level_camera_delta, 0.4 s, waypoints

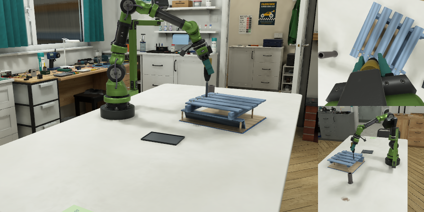R 246 209 1548, 42 91 -1, -2 -1 -100, 41. Camera 430, 0 24 97, 100 0 0

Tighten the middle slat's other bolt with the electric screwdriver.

R500507500500500500479
